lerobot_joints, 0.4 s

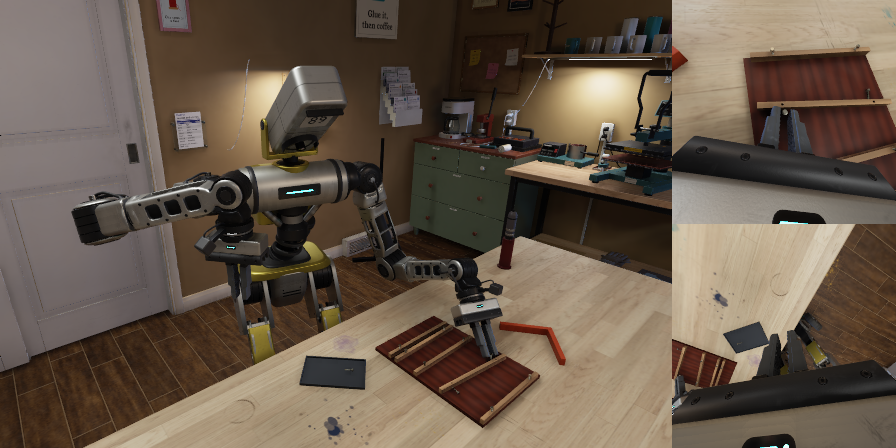R joints 97 55 -77 114 -79 105 96, 386 -223 256, 0 0 -100, -57 -82 0, 11. L joints 7 16 12 104 -155 72 166, 513 335 28, 68 -7 -73, -11 -99 0, 12. Torso joints 368. Base. Camera 1121 -346 679, -85 38 -36, 41 91 0
{"right_j1.pos": 96.7, "right_j2.pos": 55.3, "right_j3.pos": -77.4, "right_j4.pos": 114.3, "right_j5.pos": -79.0, "right_j6.pos": 104.8, "right_j7.pos": 96.0, "right_grip.pos": 10, "left_j1.pos": 7.0, "left_j2.pos": 15.9, "left_j3.pos": 11.9, "left_j4.pos": 104.3, "left_j5.pos": -154.8, "left_j6.pos": 71.9, "left_j7.pos": 166.3, "left_grip.pos": 11, "t1.pos": 367.9, "forward.pos": 0.0, "left.pos": 0.0, "turn_left.pos": 0.0}

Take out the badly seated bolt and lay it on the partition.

{"right_j1.pos": 96.7, "right_j2.pos": 55.3, "right_j3.pos": -77.4, "right_j4.pos": 114.3, "right_j5.pos": -79.0, "right_j6.pos": 104.8, "right_j7.pos": 96.0, "right_grip.pos": 10, "left_j1.pos": 7.1, "left_j2.pos": 15.8, "left_j3.pos": 11.9, "left_j4.pos": 104.1, "left_j5.pos": -154.8, "left_j6.pos": 71.8, "left_j7.pos": 166.3, "left_grip.pos": 0, "t1.pos": 367.9, "forward.pos": 0.1, "left.pos": 0.0, "turn_left.pos": 0.0}
